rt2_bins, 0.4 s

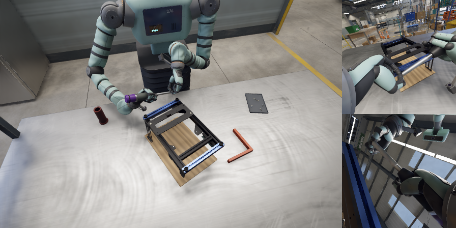R 468 -117 210, 82 54 19, -43 37 83, 0, tips 31 55 85, 16 29 62, 4 27 61. L 387 -30 157, 22 -51 -83, -94 -34 -4, 0, tips 15 -34 90, 16 -45 91, 6 -37 56. Base. Camera 993 -133 744, -63 10 -77, 20 98 -4

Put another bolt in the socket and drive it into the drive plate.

0 127 129 132 134 110 134 255 128 128 128 128 128 128 128 128 128 128 128 128 128 128 128 255 128 128 128 128 128 128 128 128 128 128 128 128
